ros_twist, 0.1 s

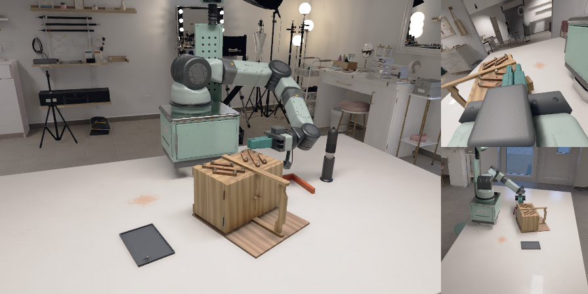R 281 87 189, 10 -99 4, -99 -11 -6, 6. Camera 1160 -374 549, -87 35 -35, 37 93 2

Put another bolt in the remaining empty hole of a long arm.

twist: {linear: {x: 0.001, y: 0.002, z: -0.010}, angular: {x: 0.00, y: 0.00, z: 0.00}}
gripper: {position: 0.000}
